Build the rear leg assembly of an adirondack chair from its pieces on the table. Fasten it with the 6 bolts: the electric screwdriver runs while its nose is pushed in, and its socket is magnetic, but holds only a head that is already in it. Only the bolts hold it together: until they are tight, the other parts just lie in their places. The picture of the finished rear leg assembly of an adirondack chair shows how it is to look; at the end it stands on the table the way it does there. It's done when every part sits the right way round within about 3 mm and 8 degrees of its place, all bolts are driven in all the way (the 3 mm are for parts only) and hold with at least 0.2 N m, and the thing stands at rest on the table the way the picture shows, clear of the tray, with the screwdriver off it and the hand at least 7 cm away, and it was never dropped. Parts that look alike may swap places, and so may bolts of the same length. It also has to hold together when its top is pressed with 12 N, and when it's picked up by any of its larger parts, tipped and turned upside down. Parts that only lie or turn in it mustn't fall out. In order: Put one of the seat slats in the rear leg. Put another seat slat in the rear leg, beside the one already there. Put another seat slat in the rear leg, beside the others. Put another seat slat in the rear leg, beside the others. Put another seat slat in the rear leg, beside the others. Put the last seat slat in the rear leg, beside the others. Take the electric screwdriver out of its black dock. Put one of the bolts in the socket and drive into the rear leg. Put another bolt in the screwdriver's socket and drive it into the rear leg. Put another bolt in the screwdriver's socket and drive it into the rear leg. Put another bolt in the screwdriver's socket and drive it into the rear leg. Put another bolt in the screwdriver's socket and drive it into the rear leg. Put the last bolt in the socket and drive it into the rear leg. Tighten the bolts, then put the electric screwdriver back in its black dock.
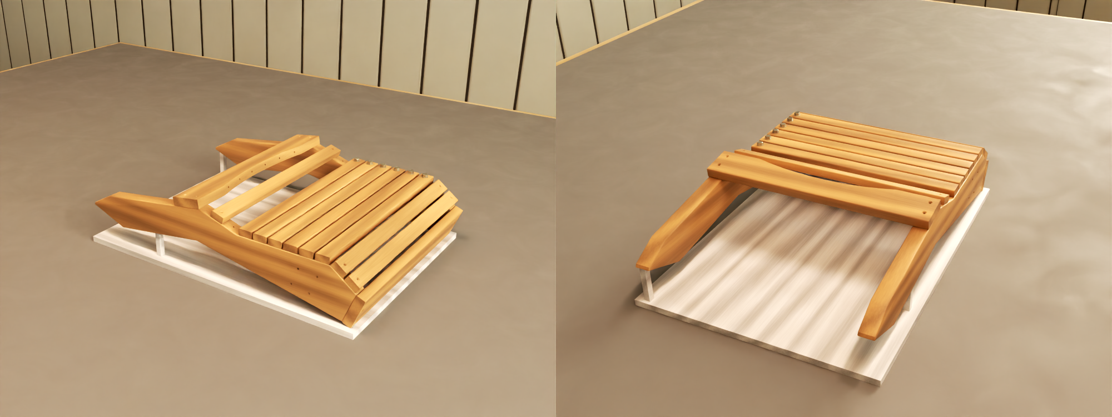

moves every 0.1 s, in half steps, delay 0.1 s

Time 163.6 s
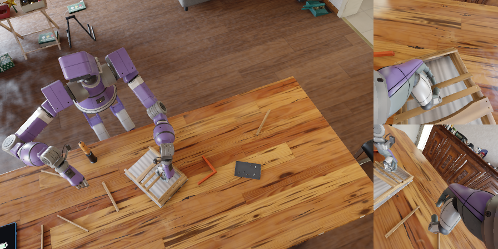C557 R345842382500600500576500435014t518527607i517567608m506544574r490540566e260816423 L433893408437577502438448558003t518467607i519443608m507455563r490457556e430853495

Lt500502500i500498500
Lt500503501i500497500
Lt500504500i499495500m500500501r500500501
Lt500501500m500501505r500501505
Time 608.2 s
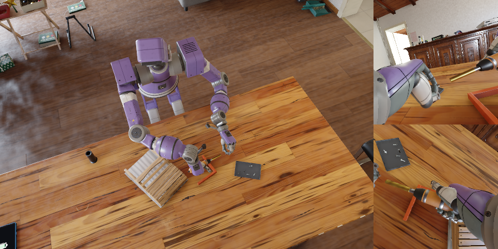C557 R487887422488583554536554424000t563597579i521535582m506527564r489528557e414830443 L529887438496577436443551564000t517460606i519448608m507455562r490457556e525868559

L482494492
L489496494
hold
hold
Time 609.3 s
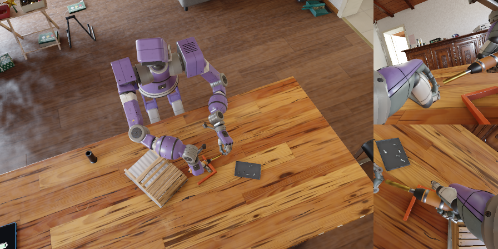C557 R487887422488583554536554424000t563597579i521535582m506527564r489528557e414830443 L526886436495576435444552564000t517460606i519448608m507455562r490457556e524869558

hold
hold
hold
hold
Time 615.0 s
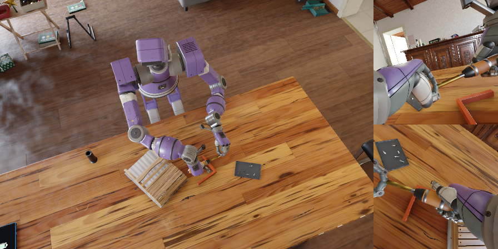C557 R486887421489583554536554424000t563597579i521535582m505527563r488528557e413831443 L521884434495576435444552565000t517460607i519448608m507455562r490457556e523871555

hold
hold
L496498498t503491495i502510492
L499498501t503493497i502508494
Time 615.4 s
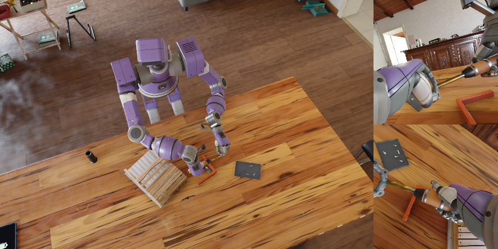C557 R486887421489583554536554424000t563597579i521535582m505527563r488528557e413831443 L521884433495576435444552565000t517460607i519448608m507455562r490457556e523871554

L504502504t503494497i502507494
L505504506t502495498i501507495
L507504507t502496498i501506495
L509504508i500505496
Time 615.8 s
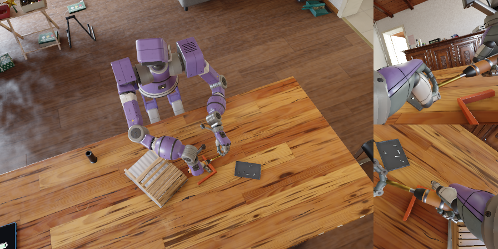C557 R487887421489583554536554424000t563597579i521535582m505527563r488528557e413831443 L522884434495576435444552564000t518460607i520448608m507455562r490457556e523870556

L512502508i501505497
Ri501500493 L508504506t499495497i500503499
hold
Lm500500501
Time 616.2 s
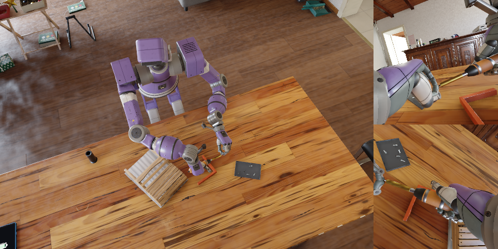C557 R487887422488583554536554424000t563597579i521535582m505527563r489528557e414831443 L524885436495576435444552564000t518460606i519449607m507455562r490457556e524870557

Lr500500501
hold
hold
Lm500500501
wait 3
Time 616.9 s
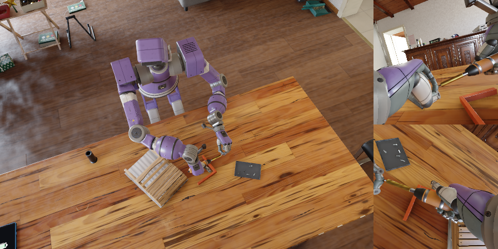C557 R487887422488583554536554424000t563597579i521535582m506527563r489528557e414831443 L524885436495576435444552564000t518459606i519449607m507455564r490457557e524870557

R500498500499500499500
hold
hold
hold
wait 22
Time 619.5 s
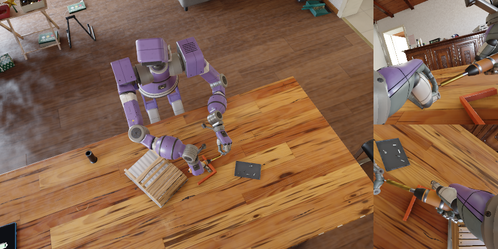C557 R487887422488584554536554424000t563597579i521535582m506527563r489528557e413831443 L524885436495576435444552564000t518459606i519449607m507455564r490457557e524870557

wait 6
L505500503t500498498i500502499m500500501r500501502
L512502508t500501499i500497500m499501505r500502505
L523506514t500505500i499492501m500503506r500503507
L531510520t500506501i499491501m500501508r500502507
L530508519m500500505r500501505e519484521
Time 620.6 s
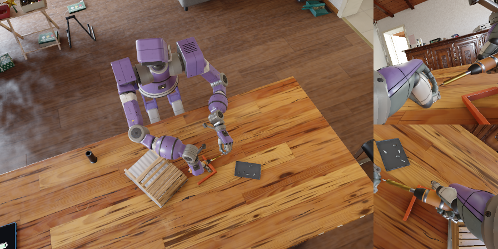C557 R487887422488584554536554424000t563597579i521535582m506527563r489528557e413831443 L527886438495576435444552564000t518462606i519445607m506457569r490460562e526868560

Lm500499504
hold
hold
hold
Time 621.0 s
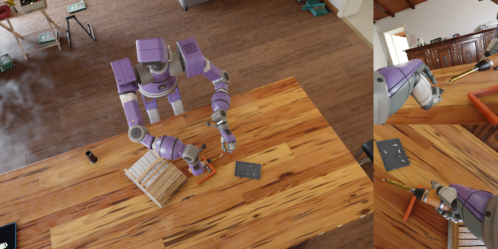C557 R487887422488584554536554424000t563597579i521535582m506527563r489528557e413831443 L530887440495576435444552564002t518466607i518440608m507457574r490460566e527867562

hold
hold
hold
hold
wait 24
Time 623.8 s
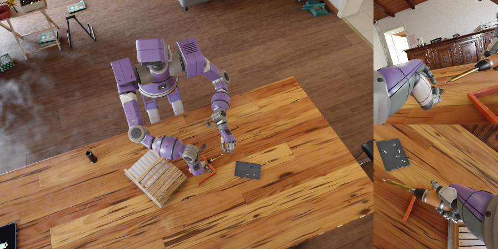C557 R487887422488584554536554424000t563597579i521535582m506527563r489528557e413831443 L530887440495576435444552564002t518466607i518440608m507457574r490460566e527867562

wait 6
R499494499496496501500 L504502504
R496488496490492501500 L512504508
R492480494483484505500 L519506512501502499500
R488476492476480506500 L521506511502508496500
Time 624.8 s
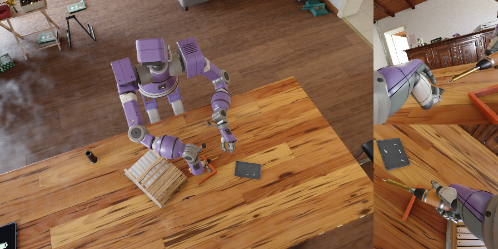C557 R486886421486585550538552423000t563597579i521535582m506527563r489528557e413830442 L531887440495576435444552564002t518466607i518440608m507457574r490460566e528866562

R487472488473476506500 L504502499502516493500
R487470488473474506500 L480496483503526489500
R487470488471474507500 L455490468504530486500
R485470489471474507500 L442486458505532485500
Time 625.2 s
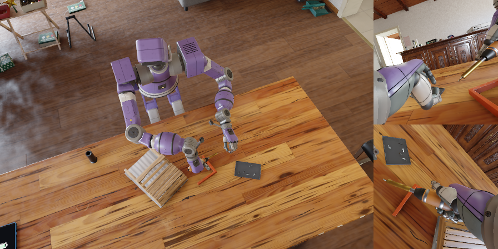C557 R483881418475592531549539422000t563597579i521535582m506528563r489528557e410827440 L531888440492577437454553571002t518466607i518440608m507457574r490460566e534862562

R485470489473476508500 L435484454505534485500
R485472489474476507500 L433482452505534485500
R485472489473474506500 L432482451505534485500
R484472488471474507500 L433482452505534485500
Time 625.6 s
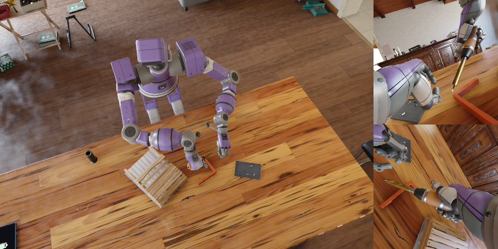C557 R480875415466594504562525426000t563597579i521535581m506528563r489528557e404822438 L517885430486581443480554582002t518466607i518440608m507457574r490460566e542855547

R485472489471476507500e478474493 L433482455505534485500e527458419
R484472491473474508500 L432484454505534485500
R484472491474474507500 L432484454505534485500
R482474489474476507500 L429486451505536485500
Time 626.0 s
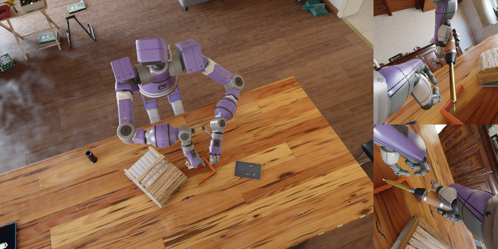C557 R476869411463590478574515435000t563597579i521535581m506528563r489528557e400818437 L503882420483585450506552585002t518466607i518440608m507457574r490460566e546848530

R482472489473476506500 L431484452505534485500
R486474491473474506500 L432486456505532485500
R490472495473472506500 L436490464505528488500
R495470497471470504500 L449498473505520490500
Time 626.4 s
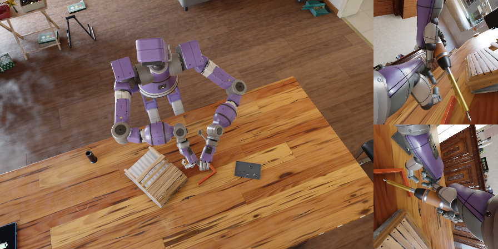C557 R471865408463583458582508444000t559595584i521535582m505528563r489528556e394815436 L492879412481587455527548583002t518466607i518441608m507457574r490460566e547840517

R489470494473472506500 L477512486503510495500
R488468492473474506500 L488522495502504496500
R486468491473476503500e463480501 L497524500
R484468488473474503500
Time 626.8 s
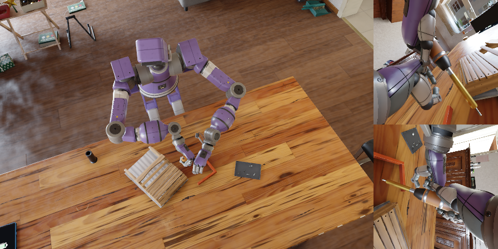C557 R469859405470567432593503462000t568593581i521535581m506528563r489528557e386812436 L485880408480589458537546580002t518466607i518440608m507457574r490460566e544837509

R482468486474474504500i500500493
R481470485476476503500
R480476486476476503500
R478480487474476504500
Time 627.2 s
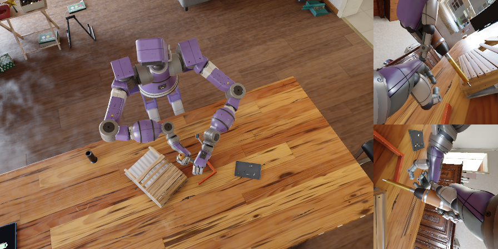C557 R466853402481553418597501477000t566595579i521535581m506528563r489528556e379810437 L486881408481589459538545581002t518466607i518440608m507457574r490460566e544837509

R482488489478480506500i501500493
R489496494487488503500
R495508497494492502500
R497516500
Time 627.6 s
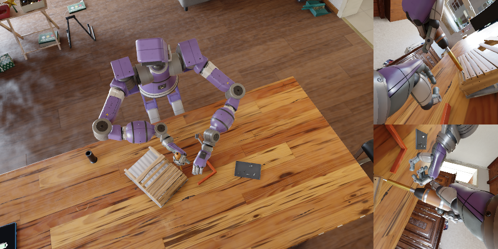C557 R463850400492539408600501492000t564596579i521534581m506528563r489528556e371810439 L486882408481589459537545581002t518466607i518440608m507457574r490460566e544837509

R499516499500500500500
R500510500
hold
hold
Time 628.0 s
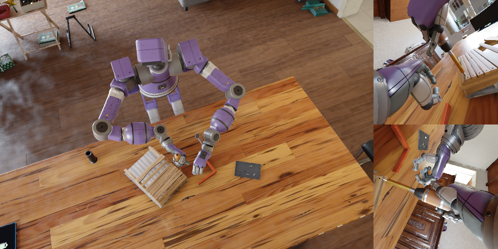C557 R463853399492538408600502492000t565596579i521534581m506528563r489528556e371812439 L486882408481589459537545581002t518466607i518440608m507457574r490460566e544837509

hold
hold
hold
hold
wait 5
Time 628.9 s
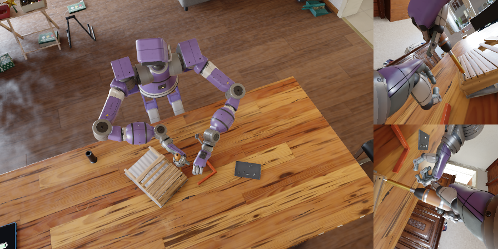C557 R463853399492538408600502492000t565596579i521534581m506528563r489528556e371812439 L486882408481589459537545581002t518466607i518440608m507457574r490460566e544837509

hold
hold
hold
hold
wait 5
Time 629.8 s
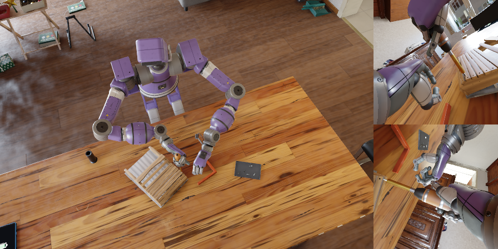C557 R463853399492538408600502492000t565596579i521534581m506528563r489528556e371812439 L486882408481589459537545581002t518466607i518440608m507457574r490460566e544837509

hold
hold
hold
hold
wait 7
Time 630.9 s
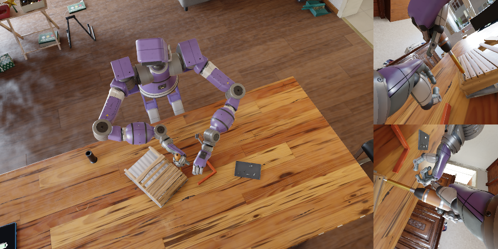C557 R463853399492538408600502492000t565596579i521534581m506528563r489528556e371812439 L486882408481589459537545581002t518466607i518440608m507457574r490460566e544837509

hold
hold
hold
hold
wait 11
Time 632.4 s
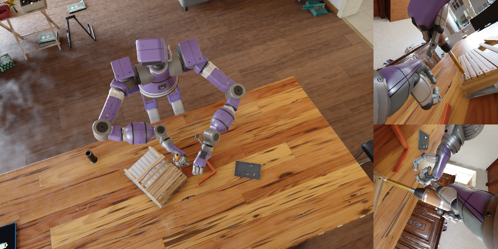C557 R463853399492538408600502492000t565596579i521534581m506528563r489528556e371812439 L486882408481589459537545581002t518466607i518440608m507457574r490460566e544837509

hold
hold
hold
hold
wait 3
